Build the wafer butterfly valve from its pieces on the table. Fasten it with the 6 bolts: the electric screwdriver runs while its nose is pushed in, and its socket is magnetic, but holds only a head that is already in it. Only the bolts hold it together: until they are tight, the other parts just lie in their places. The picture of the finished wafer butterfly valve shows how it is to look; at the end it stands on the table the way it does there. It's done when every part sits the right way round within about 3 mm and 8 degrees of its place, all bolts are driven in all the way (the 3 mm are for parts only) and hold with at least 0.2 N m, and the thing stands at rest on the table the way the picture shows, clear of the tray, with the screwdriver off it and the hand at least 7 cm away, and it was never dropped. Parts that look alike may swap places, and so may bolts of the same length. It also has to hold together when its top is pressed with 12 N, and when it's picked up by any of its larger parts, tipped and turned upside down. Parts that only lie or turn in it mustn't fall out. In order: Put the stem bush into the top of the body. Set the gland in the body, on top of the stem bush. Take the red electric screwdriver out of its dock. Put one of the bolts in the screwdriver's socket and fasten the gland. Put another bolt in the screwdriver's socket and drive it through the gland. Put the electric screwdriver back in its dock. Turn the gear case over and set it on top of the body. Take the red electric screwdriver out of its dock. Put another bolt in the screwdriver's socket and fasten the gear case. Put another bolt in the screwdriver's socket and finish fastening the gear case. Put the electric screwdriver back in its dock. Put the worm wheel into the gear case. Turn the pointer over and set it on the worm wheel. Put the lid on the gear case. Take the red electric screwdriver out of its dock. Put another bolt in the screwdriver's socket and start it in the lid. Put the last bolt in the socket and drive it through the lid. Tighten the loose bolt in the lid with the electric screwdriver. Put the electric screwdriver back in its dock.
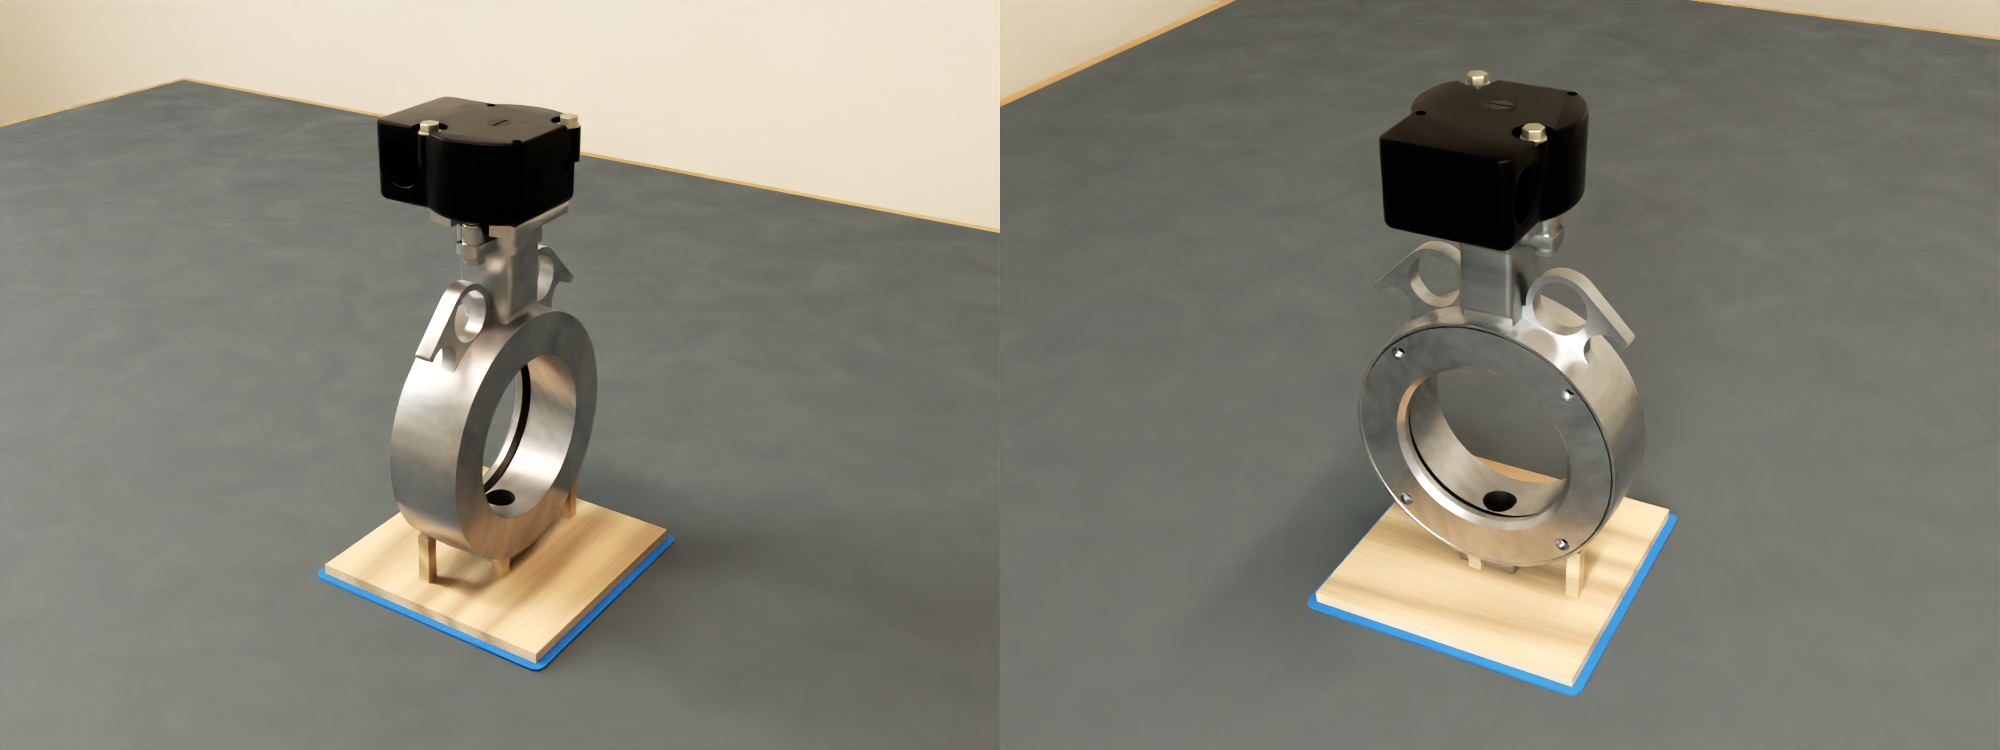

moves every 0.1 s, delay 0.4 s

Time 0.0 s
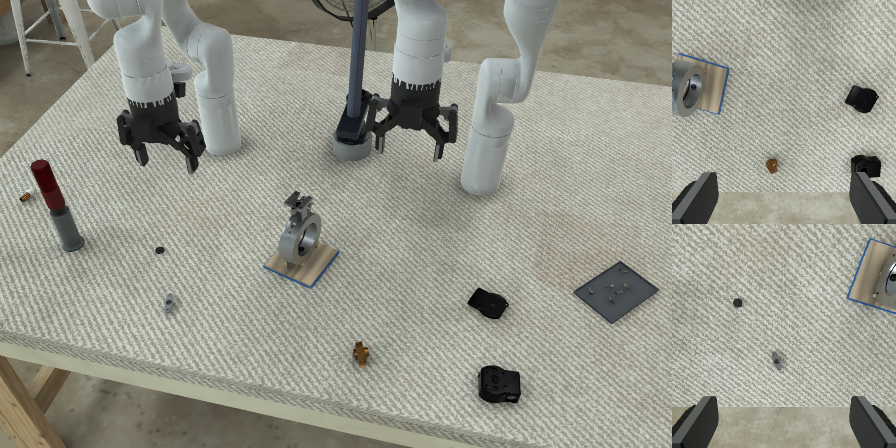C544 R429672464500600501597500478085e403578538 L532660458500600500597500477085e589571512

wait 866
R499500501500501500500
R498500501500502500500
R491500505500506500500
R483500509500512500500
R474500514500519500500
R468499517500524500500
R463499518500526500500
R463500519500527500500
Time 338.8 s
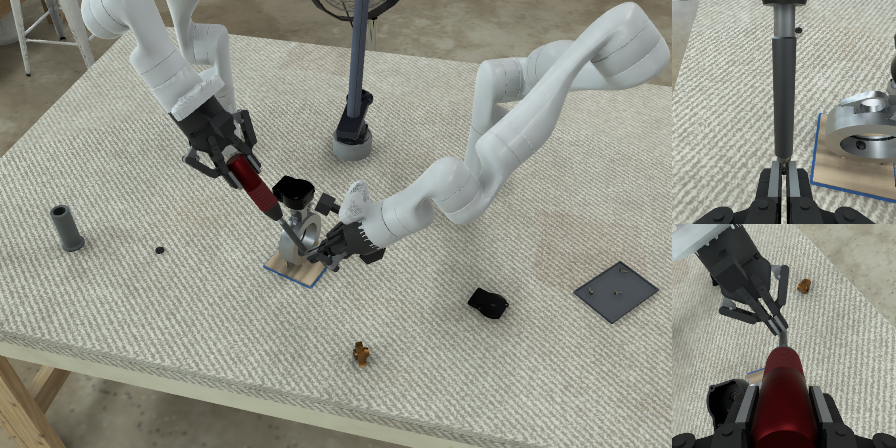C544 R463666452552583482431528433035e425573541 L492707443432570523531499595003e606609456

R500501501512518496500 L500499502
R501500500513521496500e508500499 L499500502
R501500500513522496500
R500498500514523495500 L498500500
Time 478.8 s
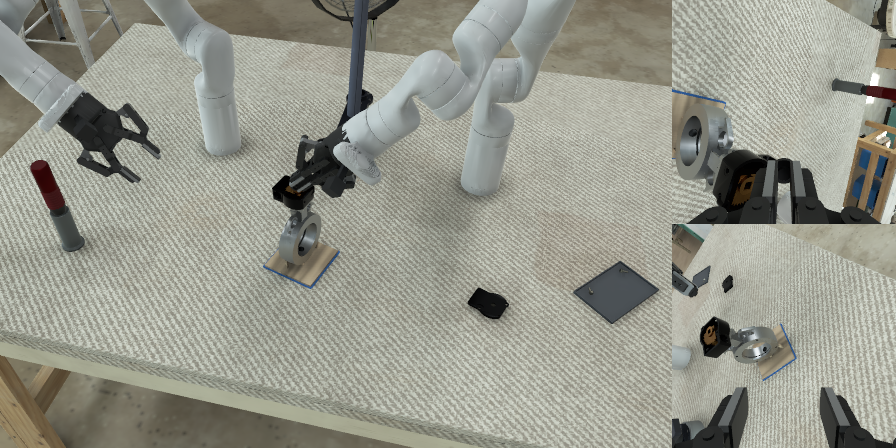C544 R412674468567572482430555455050e397579541 L486678462438577515424436512009e587577495

R453498515509507518500 L497502515491510478500
R451499515509508519500 L498504515491511477500
R449499516509509520500 L498505515492511479500
R449498515508509520500 L498508512494509481500
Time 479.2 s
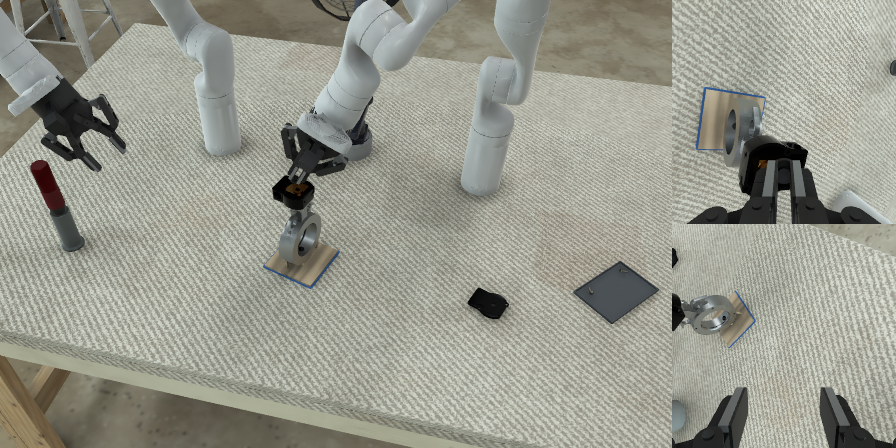C544 R393673475547587487414542470050e401576544 L485678468464593508412463531009e575575502

R452499515507509519500 L498512509496507486500
R458503513505508517500 L499515506498504491500
R469507509504506514500 L500514503500502496500
R481511505502504509500 L500509502
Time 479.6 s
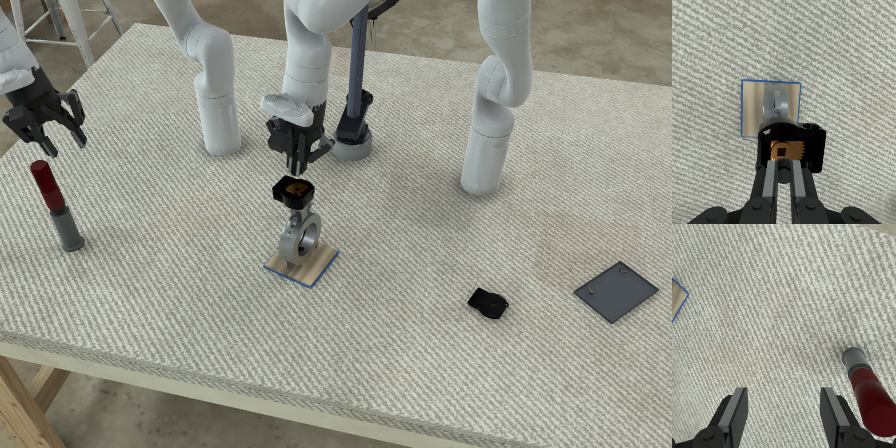C544 R372672482521598494403520486050e405575545 L484679474493600500412494547009e560578502

R492511501501501505500 L500504500
R497507500
R500503499
R500502500
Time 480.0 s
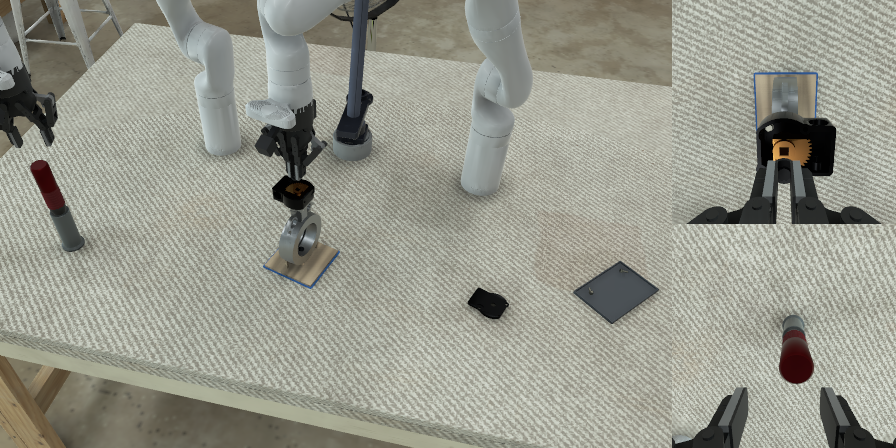C544 R358675486502600499400502496050e407575544 L484683475501600499414502550009e554581501

hold
hold
hold
hold
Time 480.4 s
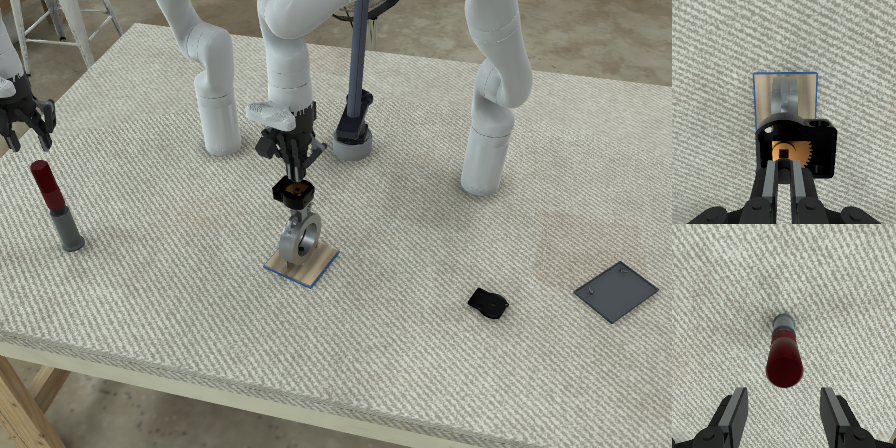C544 R357677486500600499400500496050e407575544 L484684475501600499414501550009e554581501

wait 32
L500501500
L500502500499500500500
L501505501
L500508501498500500500
L500510500
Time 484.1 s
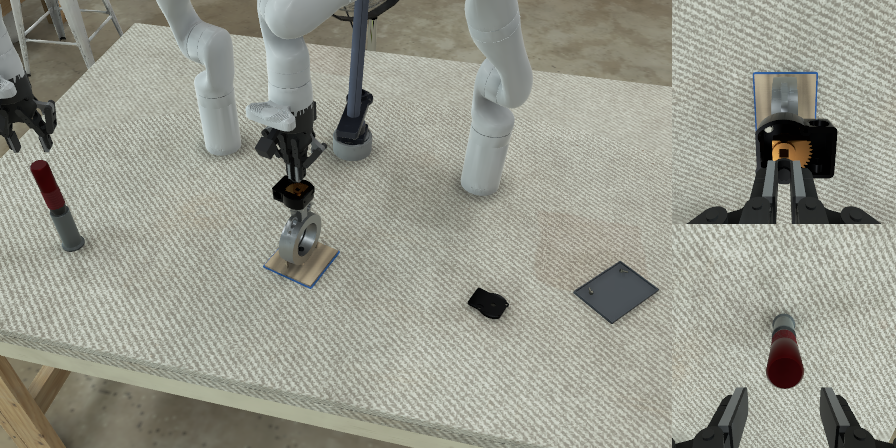C544 R357677486500600499400500496050e407575544 L484684475501600499414501550009e554581501

L501509500
L500507500
L500503500
L500502500
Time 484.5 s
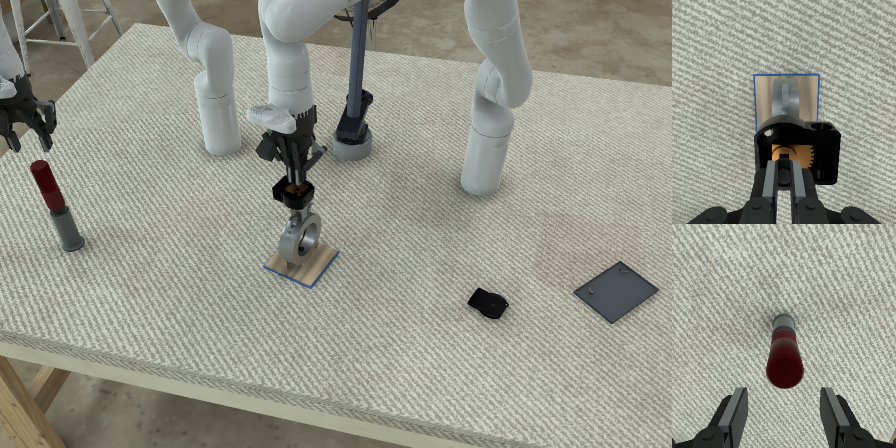C544 R357677486500600499400500496050e407575544 L484687475502600497414503550009e553581501

hold
hold
hold
hold
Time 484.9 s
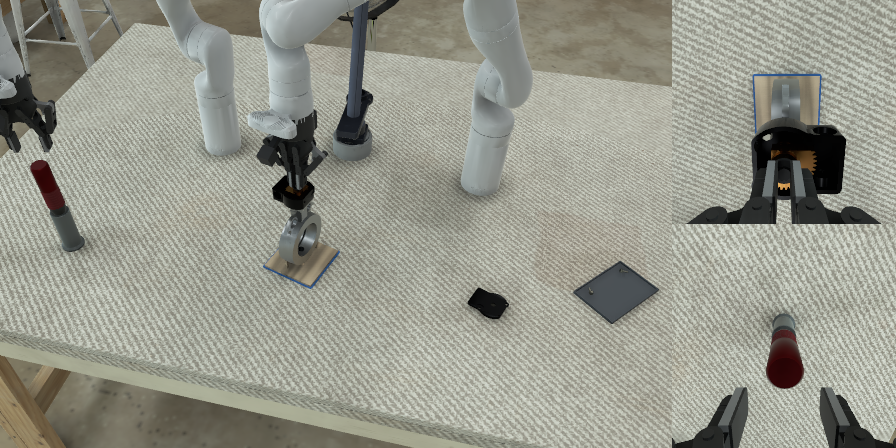C544 R357677486500600499400500496050e407575544 L484689475501600497414503550009e553581501

hold
L500501500
L501503500
L501504500
L500503500
L500503500
L500503500
L500504500
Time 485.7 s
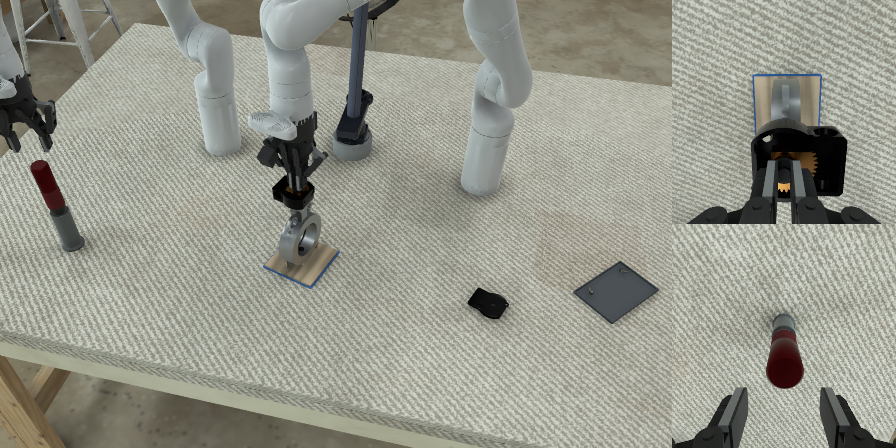C544 R357677486500600499400500496050e407575544 L484690475501600497414503550009e552582501

L500505500
L501506500
hold
L501505500
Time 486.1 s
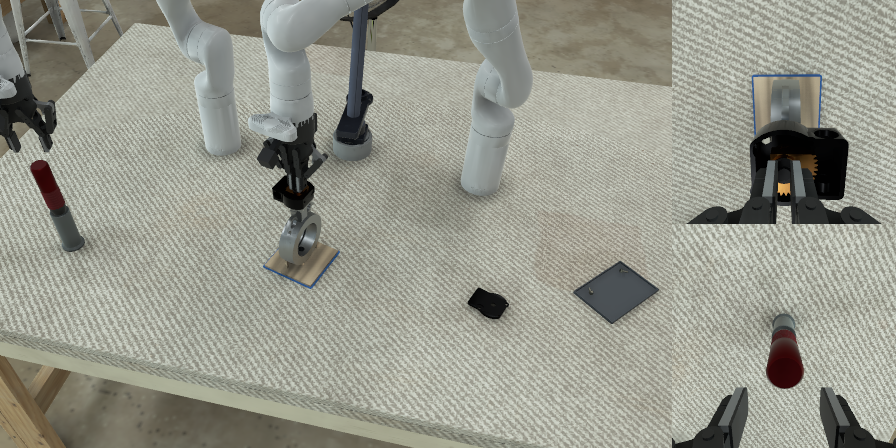C544 R357677486500600499400500496050e407575544 L484690475501600497414502550009e552582501

hold
hold
L500504500
hold
hold
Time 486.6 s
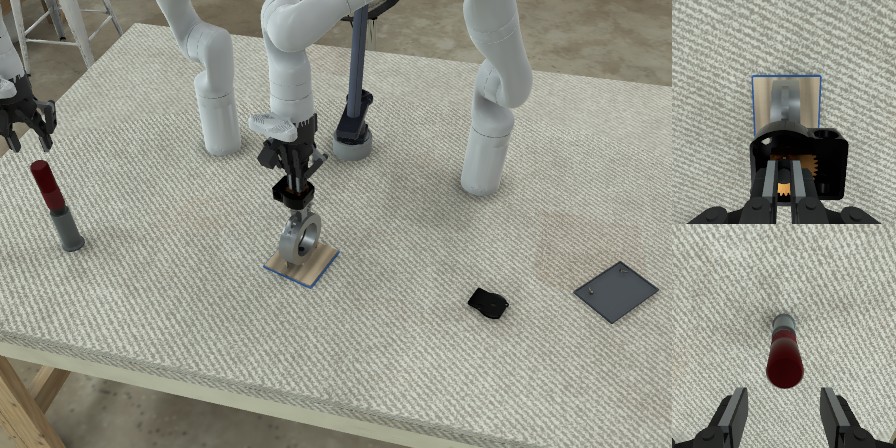C544 R357677486500600499400500496050e407575544 L484690475501600497414502550009e552581501

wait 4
Le495499507
L501503500
L501502500
L501501500500500499514
L501501500500500499505
hold
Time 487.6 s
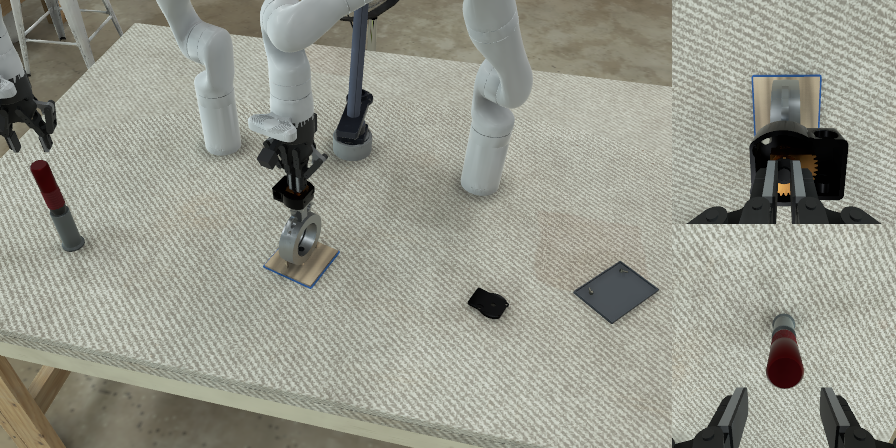C544 R357677486500600499400500496050e407575544 L484690475501600497414502550008e551581503

hold
L500500501
L500499501
L499497501500500500510
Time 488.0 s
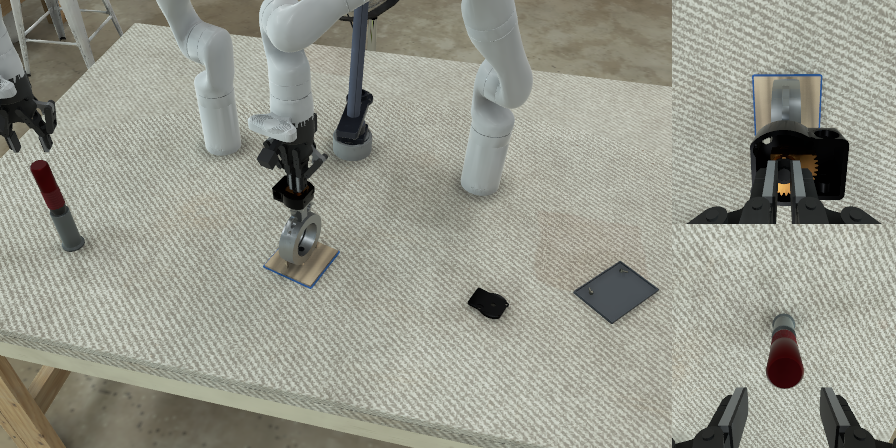C544 R357677486500600499400500496050e407575544 L485690475502600497414503550014e551581503

L499495500
L499495500
hold
hold
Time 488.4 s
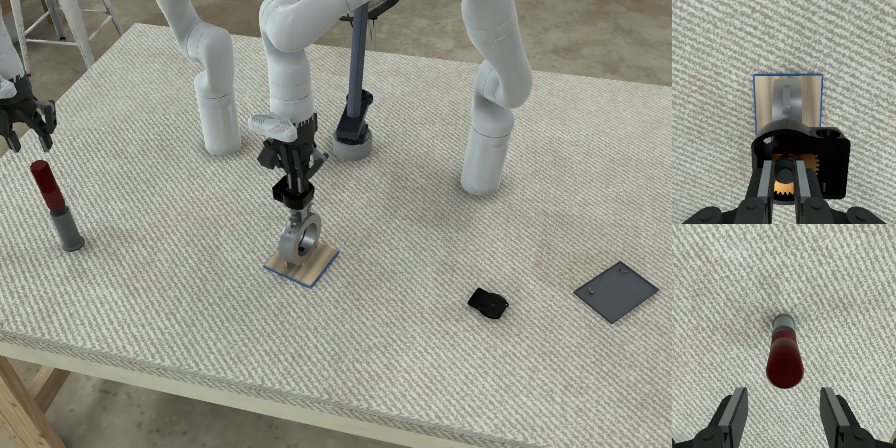C544 R357677486500600499400500496050e407575544 L485690475502600497414503550014e551581503

hold
hold
hold
hold
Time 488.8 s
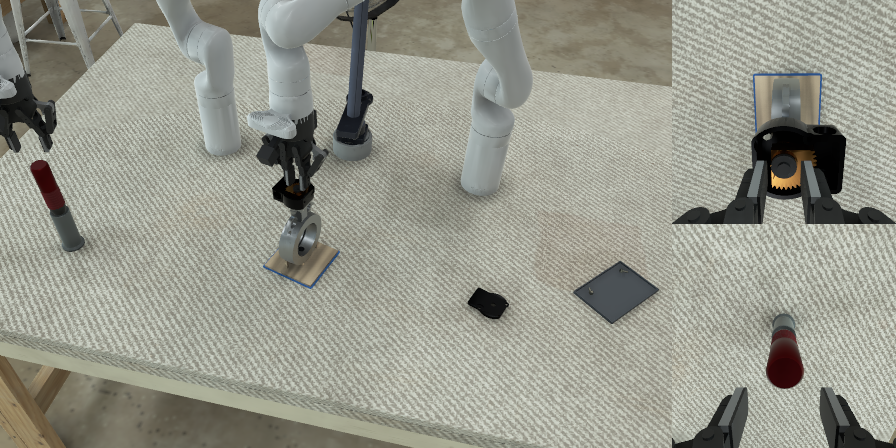C544 R357677486500600499400500496050e407575544 L484689475502600497414503550024e551581503

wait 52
L500499500
L501496499
L502491499
L506487498
L514487495
L524489491
L537494487501501500500
L545497485
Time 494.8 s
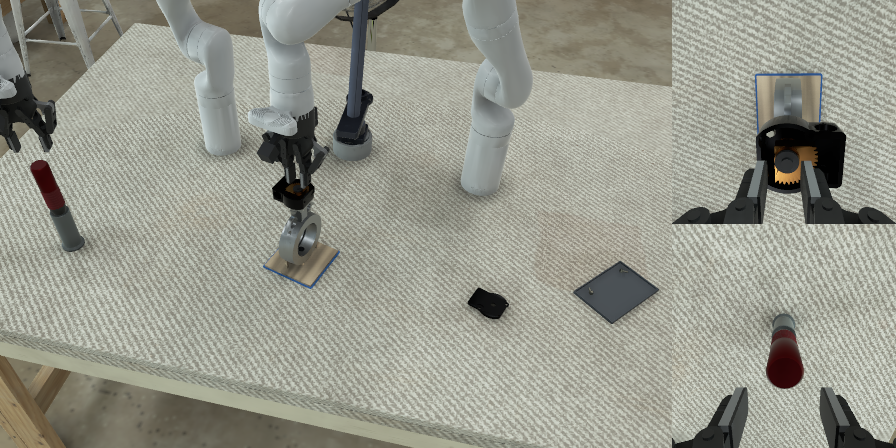C544 R357677486500600499400500496050e407575544 L486686475502600497414503550024e553580504

L549500484500501500500
L548499485500501500540
L547499485501501500540
L546500486501501500540
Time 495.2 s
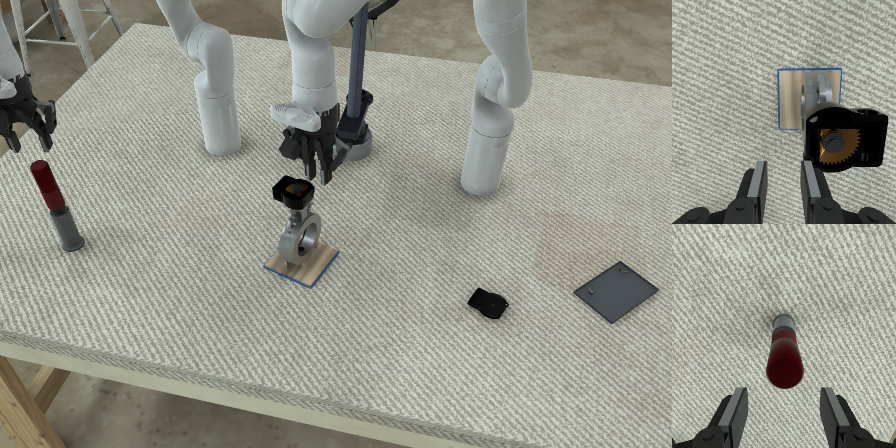C544 R357677486500600499400500496050e407575544 L500683470502600497414503551024e564576506

L545500486501501500540
L547500484500501500527
L549501484500501500500
L547505484501501500500
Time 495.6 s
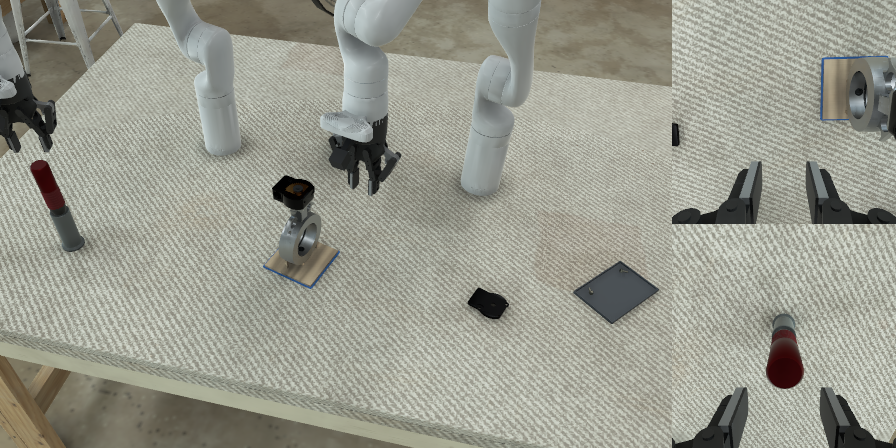C544 R357677486500600499400500496050e407575544 L518682464501600498415502552043e573573510

L543513485501501500500
L539523487501501500500
L534532490500501500500
L532538491500501500500
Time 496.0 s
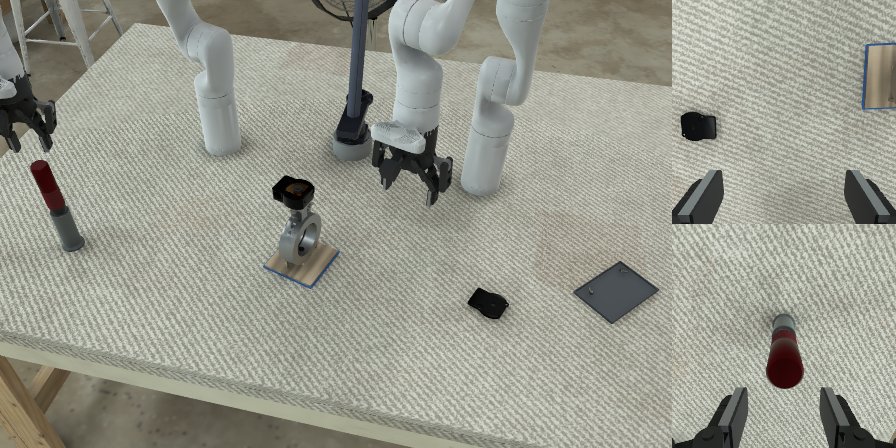C544 R357677486500600499400500496050e407575544 L538683458501600498416502554080e581570515

L528538491
L527537491500501500500
L528538491
L529540491500501500500
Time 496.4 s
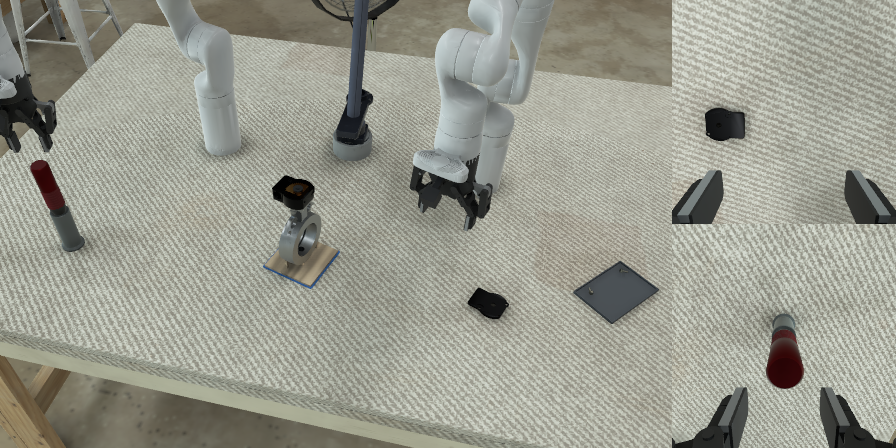C544 R357677486500600499400500496050e407575544 L556696452500600500417501556080e585571510

L529540491500502500500
L528539492
L523536493
L516531494
